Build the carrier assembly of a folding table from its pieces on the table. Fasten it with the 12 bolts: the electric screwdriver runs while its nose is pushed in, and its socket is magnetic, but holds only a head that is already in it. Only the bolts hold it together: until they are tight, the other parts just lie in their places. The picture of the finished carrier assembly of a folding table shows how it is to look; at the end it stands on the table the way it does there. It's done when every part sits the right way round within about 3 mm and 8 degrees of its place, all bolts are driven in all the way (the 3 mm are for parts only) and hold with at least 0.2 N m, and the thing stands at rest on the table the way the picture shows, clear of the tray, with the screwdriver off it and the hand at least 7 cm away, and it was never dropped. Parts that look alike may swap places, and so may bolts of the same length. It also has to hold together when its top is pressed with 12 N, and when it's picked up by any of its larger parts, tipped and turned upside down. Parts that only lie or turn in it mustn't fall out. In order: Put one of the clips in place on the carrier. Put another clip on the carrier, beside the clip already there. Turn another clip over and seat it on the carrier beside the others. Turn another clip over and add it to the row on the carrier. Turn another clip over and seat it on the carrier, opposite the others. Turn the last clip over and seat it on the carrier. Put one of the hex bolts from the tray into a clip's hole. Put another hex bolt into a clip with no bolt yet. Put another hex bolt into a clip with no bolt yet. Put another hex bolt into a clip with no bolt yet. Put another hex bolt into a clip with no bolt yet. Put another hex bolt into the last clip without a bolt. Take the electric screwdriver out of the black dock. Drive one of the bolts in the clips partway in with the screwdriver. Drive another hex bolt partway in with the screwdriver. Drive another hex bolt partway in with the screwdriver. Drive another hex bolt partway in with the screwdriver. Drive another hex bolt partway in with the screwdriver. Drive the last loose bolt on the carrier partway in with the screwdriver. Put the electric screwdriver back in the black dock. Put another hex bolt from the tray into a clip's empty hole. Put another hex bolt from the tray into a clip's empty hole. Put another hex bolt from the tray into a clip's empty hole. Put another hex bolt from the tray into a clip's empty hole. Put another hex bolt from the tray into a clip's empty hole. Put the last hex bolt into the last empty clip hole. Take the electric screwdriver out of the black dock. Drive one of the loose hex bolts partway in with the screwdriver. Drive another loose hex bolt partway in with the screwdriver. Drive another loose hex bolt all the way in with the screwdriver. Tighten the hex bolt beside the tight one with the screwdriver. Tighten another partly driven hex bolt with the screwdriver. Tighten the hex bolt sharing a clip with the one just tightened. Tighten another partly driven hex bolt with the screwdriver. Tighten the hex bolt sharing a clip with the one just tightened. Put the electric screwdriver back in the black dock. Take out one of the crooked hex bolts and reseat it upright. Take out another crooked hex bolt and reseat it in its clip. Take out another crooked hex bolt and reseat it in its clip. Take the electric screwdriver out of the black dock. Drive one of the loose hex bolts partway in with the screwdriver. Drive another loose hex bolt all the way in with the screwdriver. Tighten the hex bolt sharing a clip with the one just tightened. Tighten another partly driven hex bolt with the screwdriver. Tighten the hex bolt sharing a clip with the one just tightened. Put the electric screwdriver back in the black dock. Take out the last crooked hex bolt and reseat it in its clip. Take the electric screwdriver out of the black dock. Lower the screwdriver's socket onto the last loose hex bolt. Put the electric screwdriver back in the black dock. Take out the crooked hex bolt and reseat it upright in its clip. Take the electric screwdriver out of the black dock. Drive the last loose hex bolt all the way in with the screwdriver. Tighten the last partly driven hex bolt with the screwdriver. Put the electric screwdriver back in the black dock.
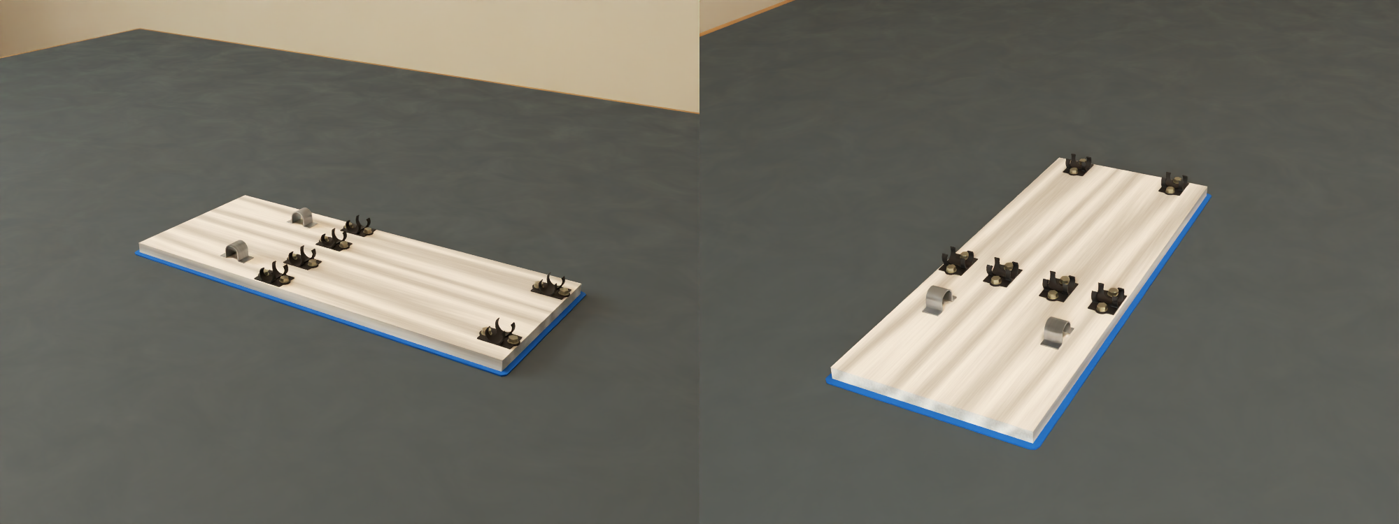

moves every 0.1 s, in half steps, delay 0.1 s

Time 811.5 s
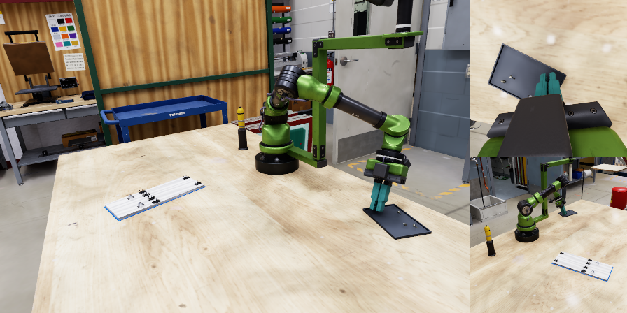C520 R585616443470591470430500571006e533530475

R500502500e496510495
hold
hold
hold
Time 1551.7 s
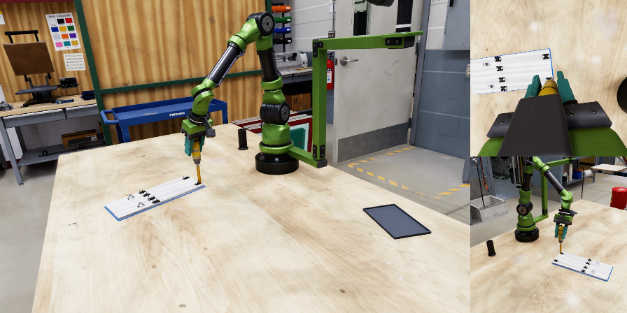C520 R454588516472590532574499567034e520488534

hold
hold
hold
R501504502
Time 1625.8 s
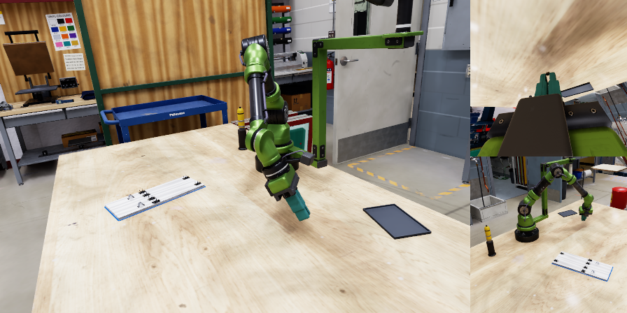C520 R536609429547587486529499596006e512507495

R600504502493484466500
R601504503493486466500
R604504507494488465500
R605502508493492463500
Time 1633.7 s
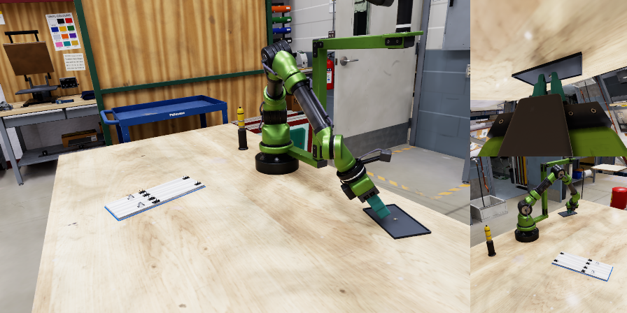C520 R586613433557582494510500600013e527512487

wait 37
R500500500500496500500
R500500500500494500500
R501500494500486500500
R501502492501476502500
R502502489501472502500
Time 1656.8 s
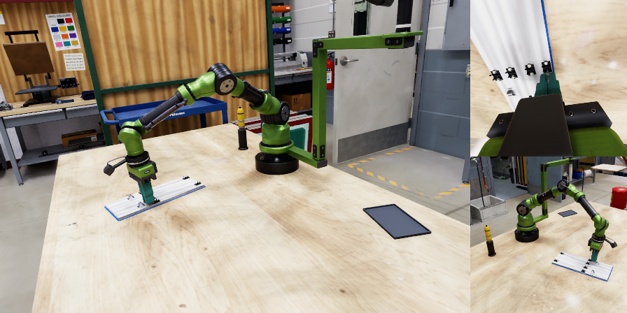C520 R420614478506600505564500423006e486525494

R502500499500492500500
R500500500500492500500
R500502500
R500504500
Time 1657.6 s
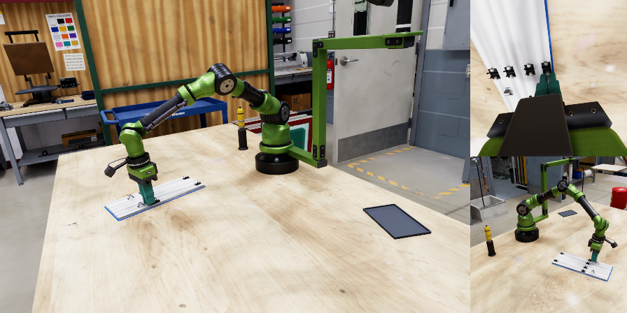C520 R420615478505600505568500427006e486526494

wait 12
R500500500500504500500
R498500501500506500500
R498500501500506500500
R500500500500506500500
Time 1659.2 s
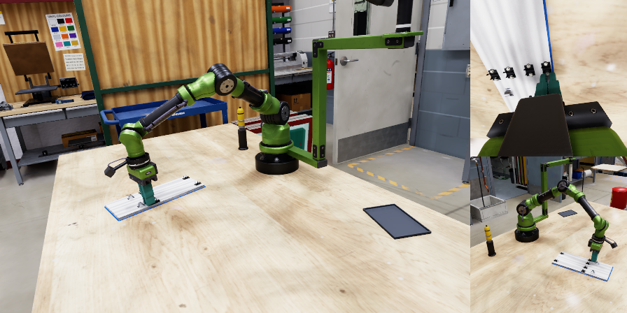C520 R420615478505600505567500425006e486526494

R500502500
R500504500
R500504500
R500504500
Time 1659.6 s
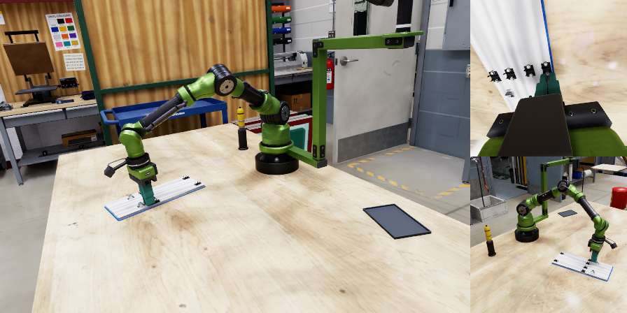C520 R420616478506600505565500424006e485526493

hold
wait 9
R502500499500500500514
R502500499500500500507
hold
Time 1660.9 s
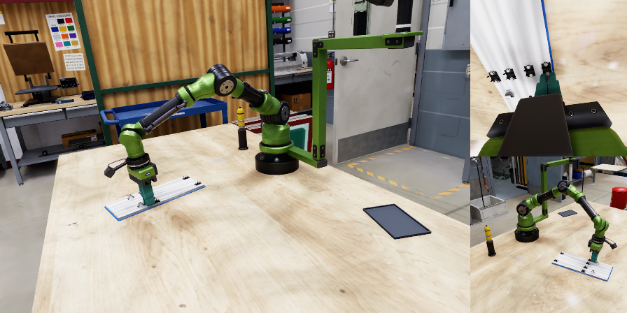C520 R420616478505600505565500424006e486526493

hold
hold
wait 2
R498498501
R498492501
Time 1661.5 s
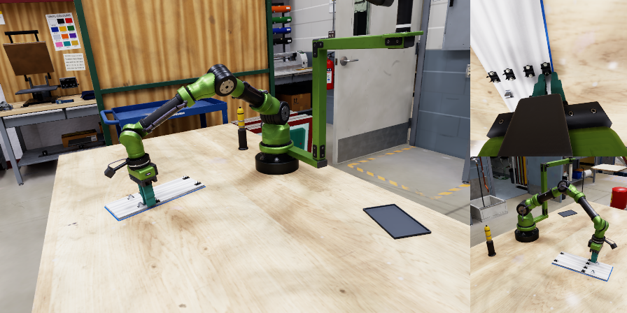C520 R420616478506600505565500424013e486526493

R499486498
R499484498
R499488498
R500492500
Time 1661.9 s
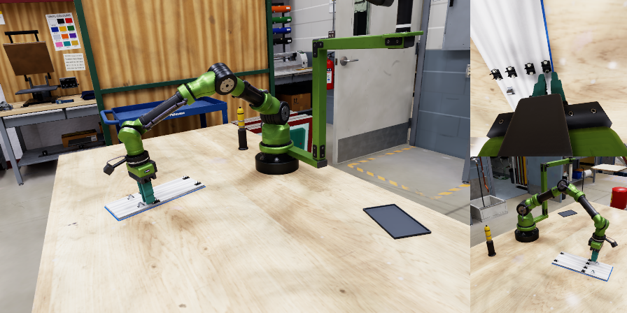C520 R420613478506600505564500424013e486525494

hold
hold
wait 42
R500496500
R498490501
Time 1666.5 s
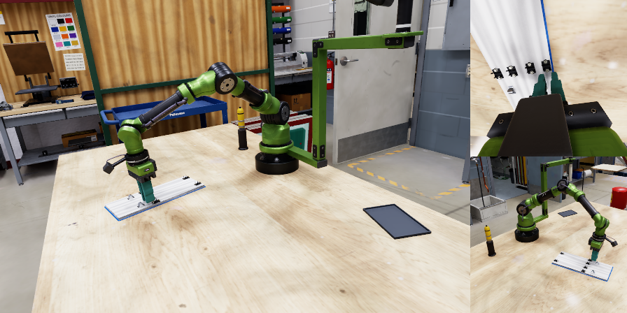C520 R420613478506600505565500424013e486525494

R498480501
R501466502
R505462514500498500500
R507468534500494500500
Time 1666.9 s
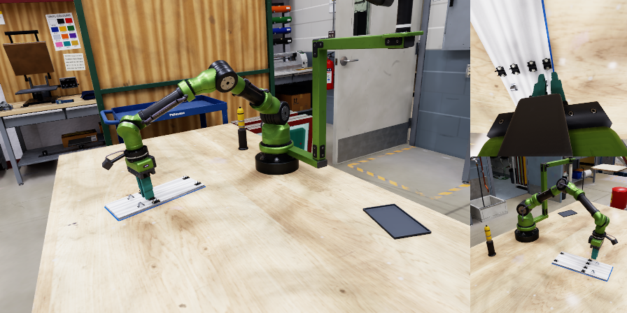C520 R420607479505600505565500424013e488521495

R513474559500488500500
R518476586502482499500
R521476604502478499539
R522476612502478499500
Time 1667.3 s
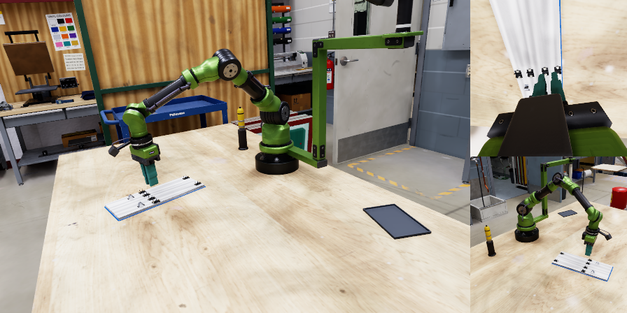C520 R423602493505600506572500431013e491511503

R525474613502478499500
R526474612502478499500
R530474609503478498500
R531472608503480498500
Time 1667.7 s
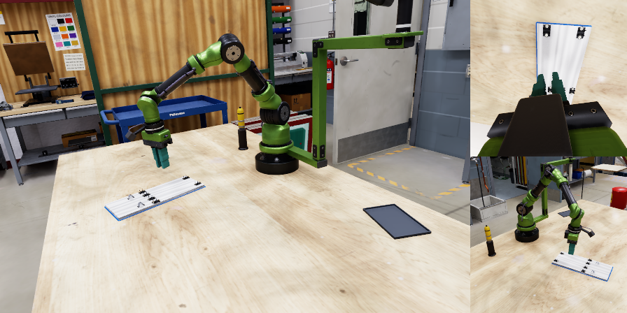C520 R429596517504600507583500444031e496501515

R533472604503482498500
R537474602503482498500
R540474597505482496500
R542474596505484496500
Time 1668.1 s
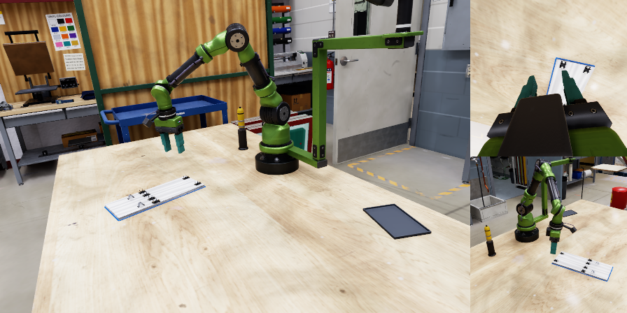C520 R436590540504599509590500456052e502495526

R546474590508486497500
R548472586508488497500
R551472581508488497500
R555474579508488497500
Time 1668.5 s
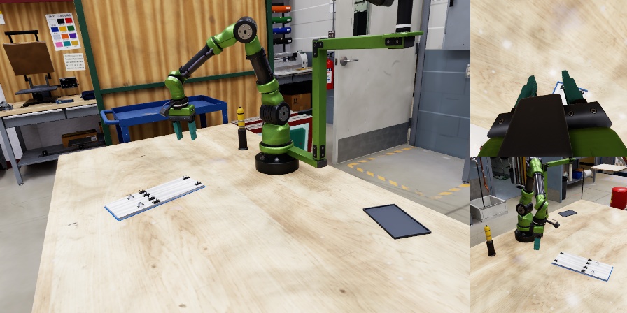C520 R446584559505599514594500466052e511490536

R558476577508490497500
R560476573509492496500
R562474569510494497500
R565472566512494496500
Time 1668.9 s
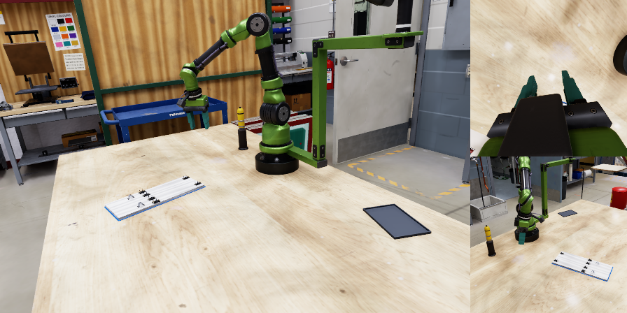C520 R459579575506598521596500473052e525487548

R568472564512496496500
R571472560512496496500
R573470556512496496500e588520550
R573470553512498496500
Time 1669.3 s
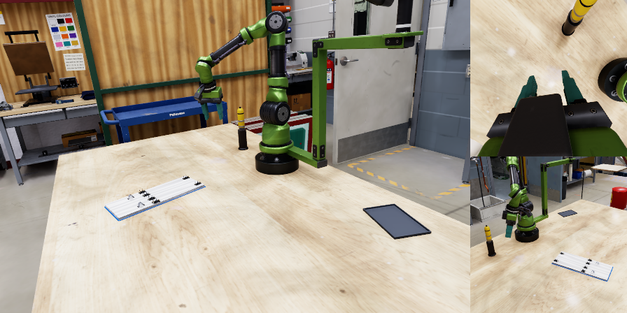C520 R474573588506596529597500477052e544490560

R574472550512498496500
R576472551514500495500
R570474546514500495500
R557480535510500497500e555524495
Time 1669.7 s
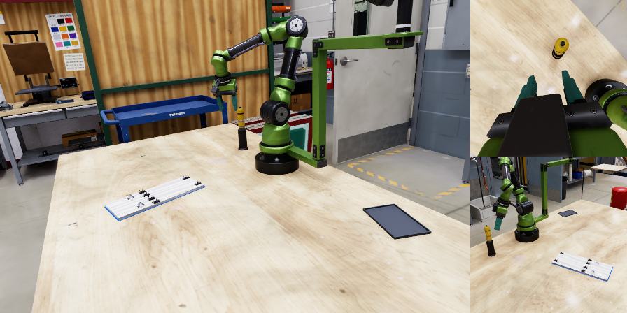C520 R490567599508593537598500478052e561495562

R539490526506500498500
R521506519504500499500
R509514513
R503512508
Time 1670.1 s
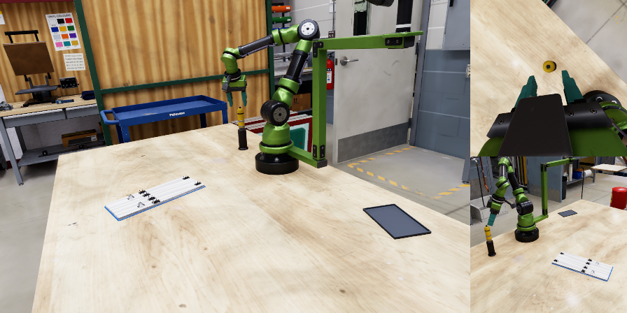C520 R497566604508591541598501479052e566498561

R501508504
hold
hold
hold
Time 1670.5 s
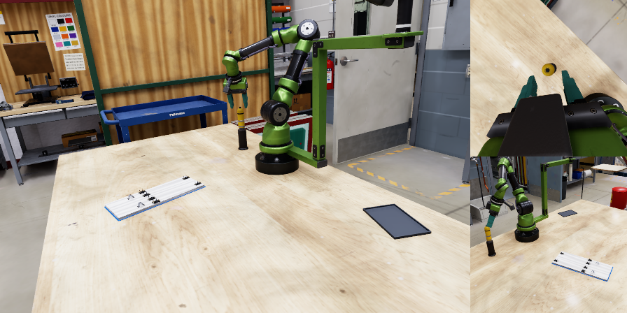C520 R497568605508591541598501479052e565498561

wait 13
R501502502
R502506503
R503516508
R502528513
R502538516
